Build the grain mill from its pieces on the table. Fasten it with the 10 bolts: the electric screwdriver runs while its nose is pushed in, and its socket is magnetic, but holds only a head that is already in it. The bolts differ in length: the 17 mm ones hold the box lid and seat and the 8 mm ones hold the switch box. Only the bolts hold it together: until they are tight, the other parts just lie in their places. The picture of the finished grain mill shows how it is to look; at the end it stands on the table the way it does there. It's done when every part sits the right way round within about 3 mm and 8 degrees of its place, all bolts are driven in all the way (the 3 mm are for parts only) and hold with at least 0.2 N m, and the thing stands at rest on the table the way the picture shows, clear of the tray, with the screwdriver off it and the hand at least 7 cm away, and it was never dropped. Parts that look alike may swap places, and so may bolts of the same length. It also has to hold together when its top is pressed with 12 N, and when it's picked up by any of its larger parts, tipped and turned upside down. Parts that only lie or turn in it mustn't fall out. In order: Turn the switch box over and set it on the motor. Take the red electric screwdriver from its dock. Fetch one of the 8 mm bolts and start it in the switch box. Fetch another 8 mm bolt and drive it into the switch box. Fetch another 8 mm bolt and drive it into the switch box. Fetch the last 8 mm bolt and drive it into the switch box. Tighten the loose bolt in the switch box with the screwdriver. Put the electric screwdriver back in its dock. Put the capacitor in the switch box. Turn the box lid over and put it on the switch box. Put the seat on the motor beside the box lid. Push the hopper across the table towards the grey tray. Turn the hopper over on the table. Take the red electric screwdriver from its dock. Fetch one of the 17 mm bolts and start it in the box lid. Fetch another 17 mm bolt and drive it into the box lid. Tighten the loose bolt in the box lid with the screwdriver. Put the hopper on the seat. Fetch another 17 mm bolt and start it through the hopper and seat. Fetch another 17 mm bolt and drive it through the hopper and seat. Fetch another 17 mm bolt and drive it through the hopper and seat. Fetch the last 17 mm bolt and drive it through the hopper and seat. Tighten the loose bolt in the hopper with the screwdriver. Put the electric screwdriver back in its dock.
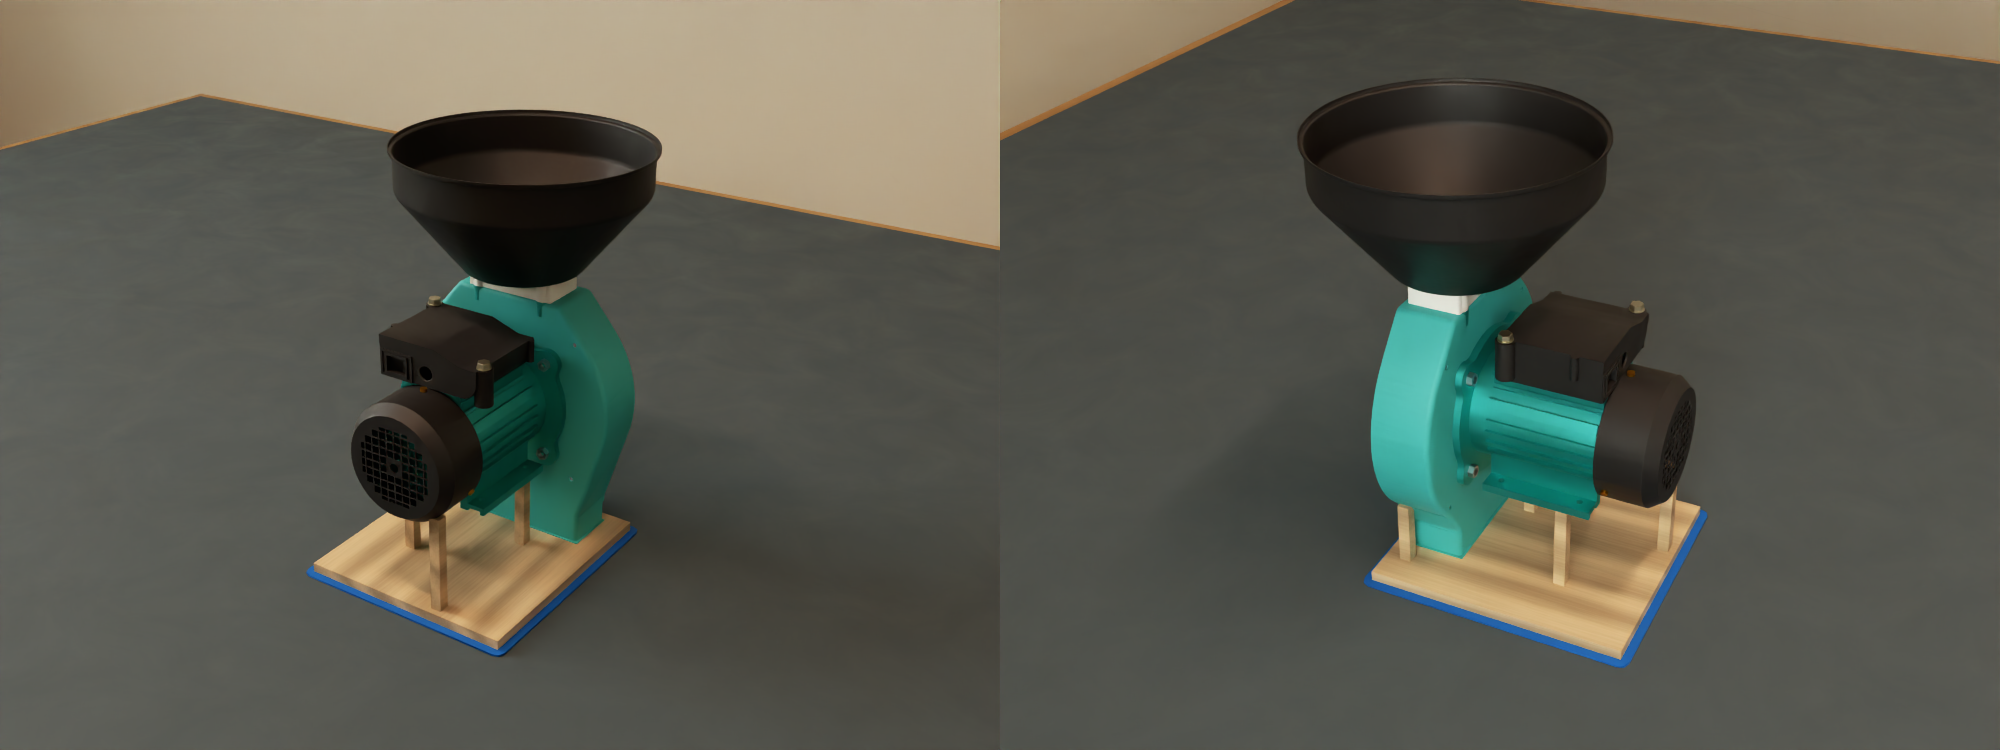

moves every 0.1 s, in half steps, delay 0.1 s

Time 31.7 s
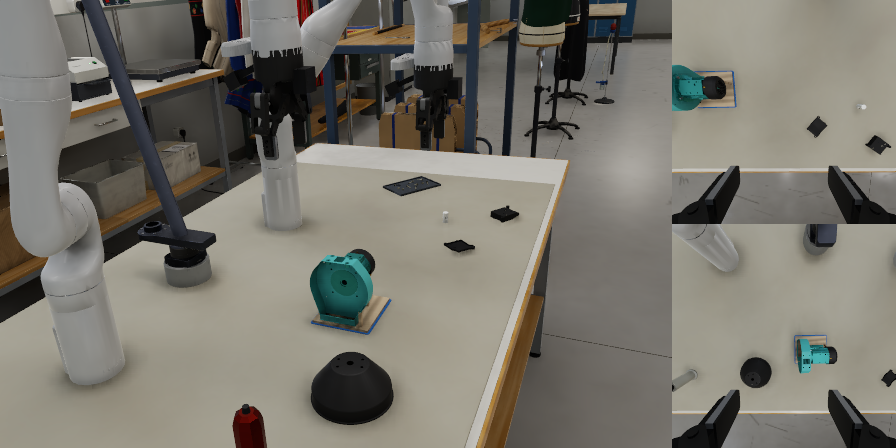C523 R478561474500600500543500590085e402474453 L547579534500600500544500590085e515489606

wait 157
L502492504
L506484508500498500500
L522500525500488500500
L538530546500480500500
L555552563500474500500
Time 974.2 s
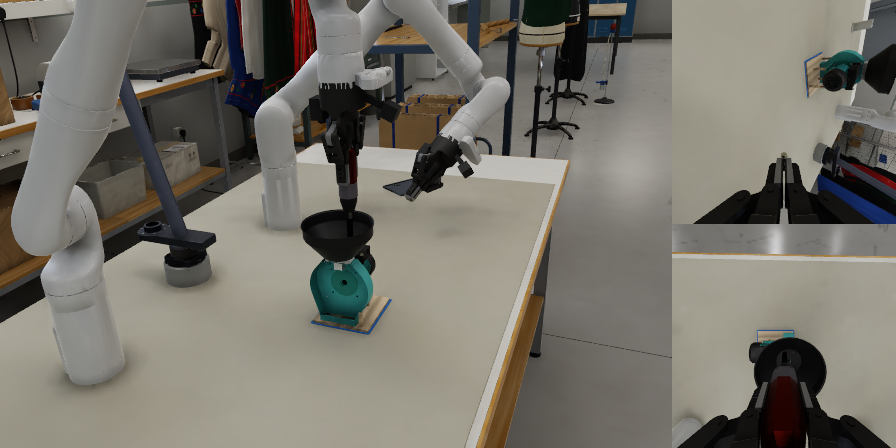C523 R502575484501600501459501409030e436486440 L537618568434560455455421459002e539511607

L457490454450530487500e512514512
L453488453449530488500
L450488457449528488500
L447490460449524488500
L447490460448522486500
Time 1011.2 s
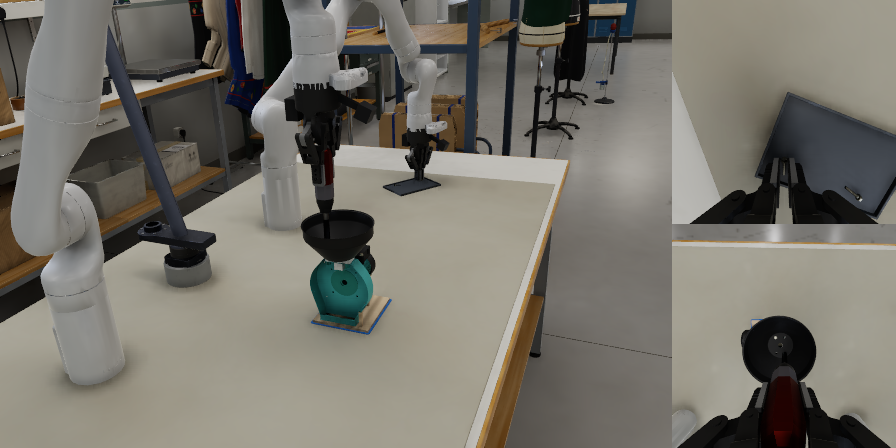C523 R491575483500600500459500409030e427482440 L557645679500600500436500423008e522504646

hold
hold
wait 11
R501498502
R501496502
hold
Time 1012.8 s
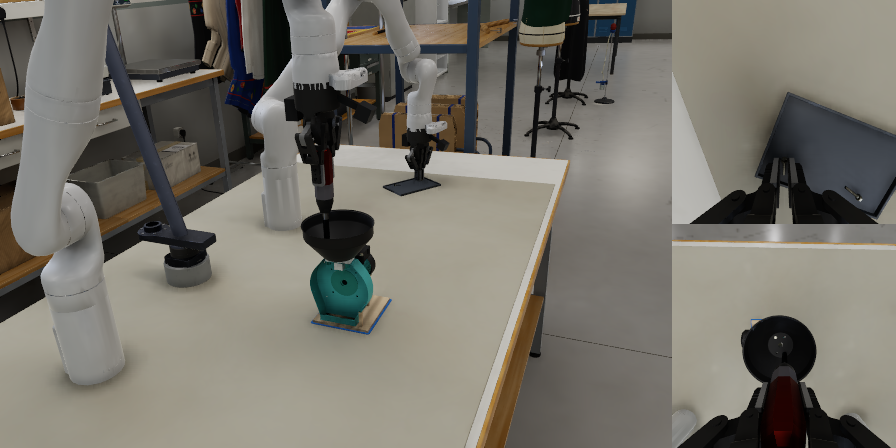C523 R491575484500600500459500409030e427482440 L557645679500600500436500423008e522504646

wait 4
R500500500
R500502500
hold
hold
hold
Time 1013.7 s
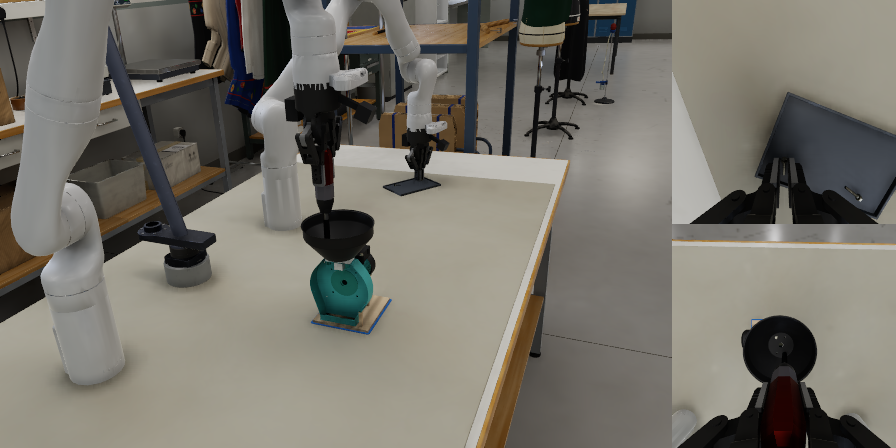C523 R492575484500600500459500409030e427482440 L557645679500600500436500423008e522504646

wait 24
L500502500500500500492
R500502500
R500504500
R500508500
R500510500
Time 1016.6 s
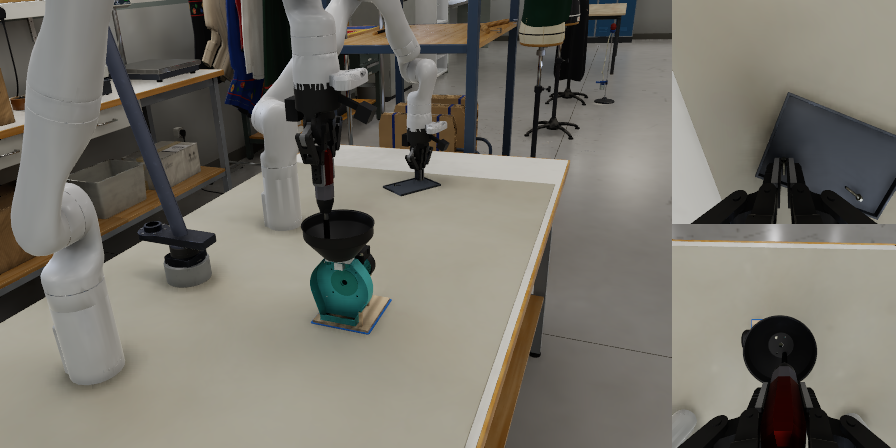C523 R492575484500600500459500409030e427482440 L557645679500600500436500423006e522504646

R500512500
R500512500
R500514500 L499496498
R500514500 L498484496
R499516498 L501482493
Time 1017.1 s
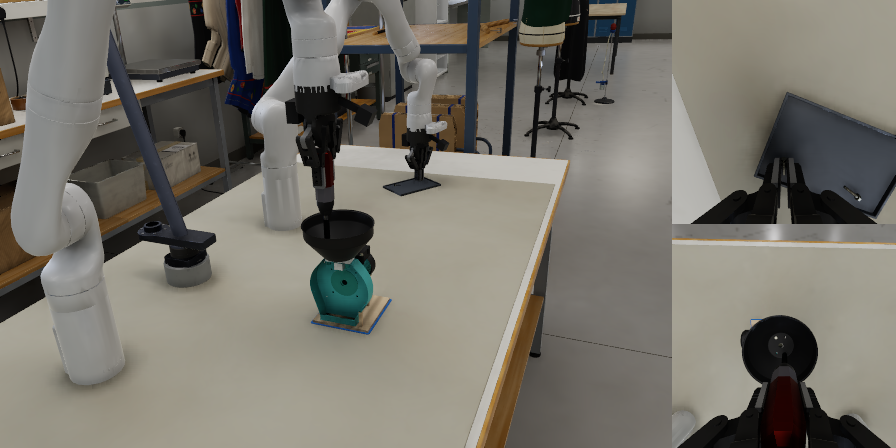C523 R492576484500600500459500409030e428482440 L557644679500600500436500423006e522504646

R499518498 L504492489
L501510488
L502514495500500500514
L500514500500500500506
hold
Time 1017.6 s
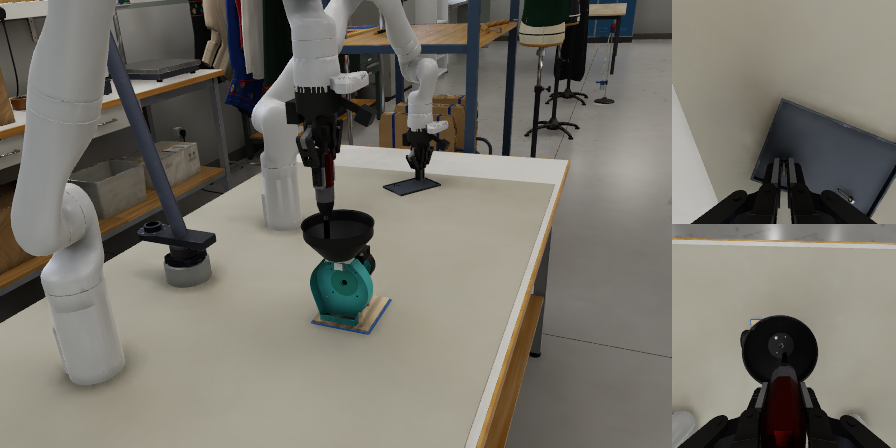C523 R492576484500600500459500409030e428482440 L558644677500600500436500423006e522503644

L500502500
hold
hold
hold
hold
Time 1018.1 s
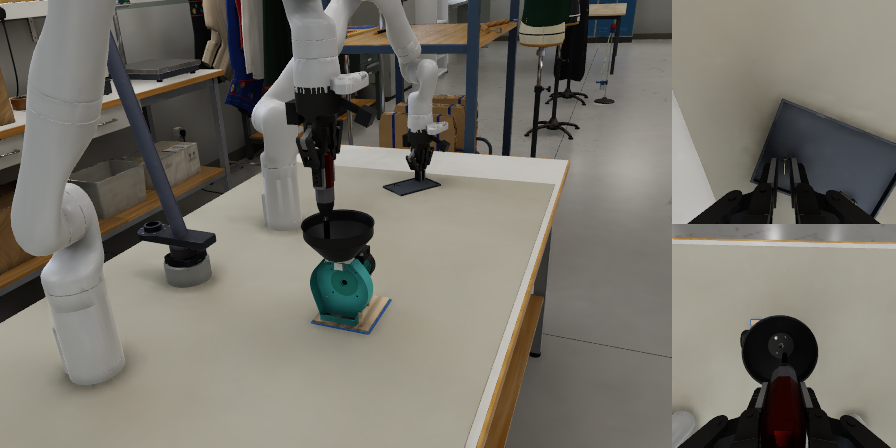C523 R492576484500600500459500409030e428482440 L558645677500600500436500423012e522503644

hold
hold
hold
hold
hold
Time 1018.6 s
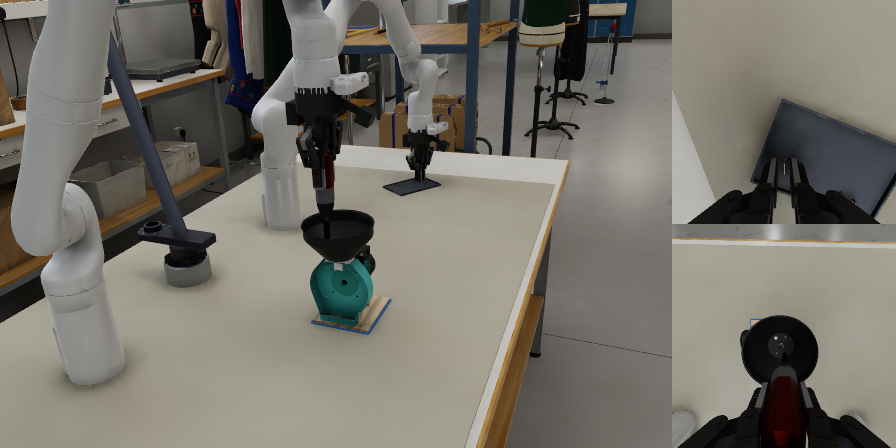C523 R492577484500600500459500409030e428482440 L558645677500600500436500423012e522503644

hold
R500514500
hold
hold
hold
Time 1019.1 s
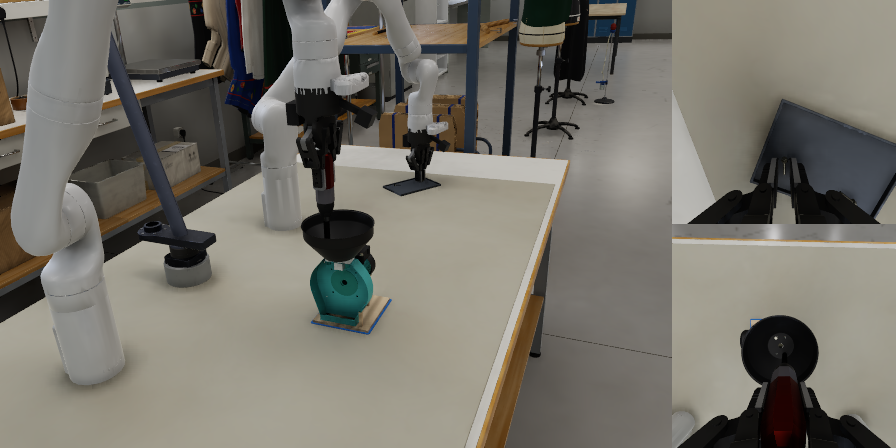C523 R492577484500600500459500409030e428483440 L558645677500600500436500423012e522503644

hold
hold
hold
hold
L498500501
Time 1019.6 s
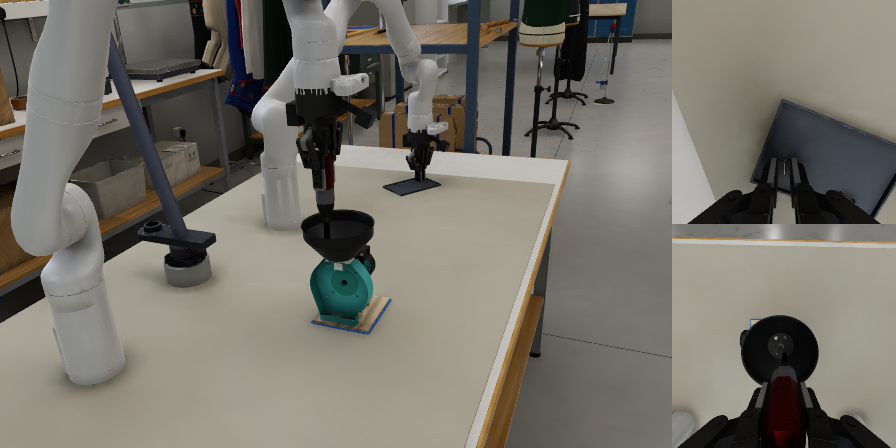C523 R492577484500600500459500409030e428483440 L558645677500600500436500423012e522503644

L494498505
L492498506500500500495
L496500506500500500496
L501504502
L500504500
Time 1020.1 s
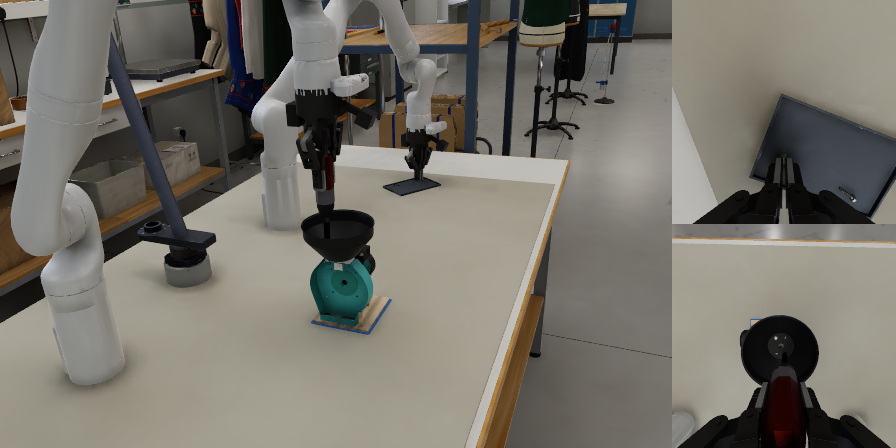C523 R492577484500600500459500409030e428483440 L557645678500600500436500423004e522503645

hold
hold
hold
hold
hold
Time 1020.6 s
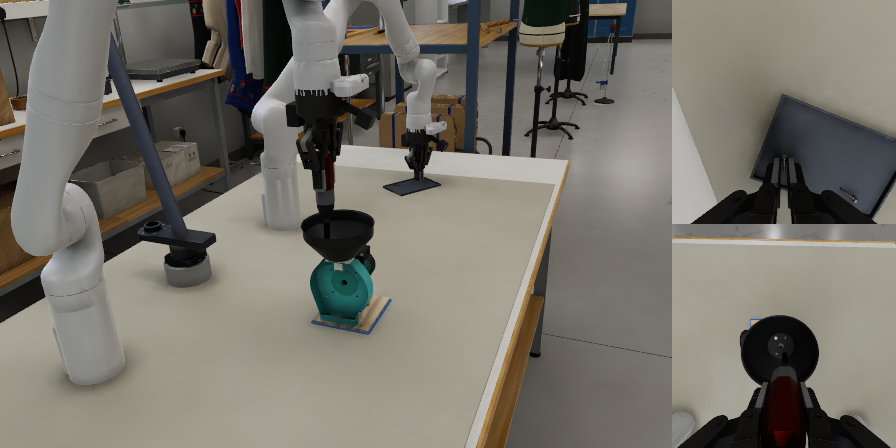C523 R492577484500600500459500409030e428483440 L557645678500600500436500423006e522503645

hold
hold
hold
hold
hold
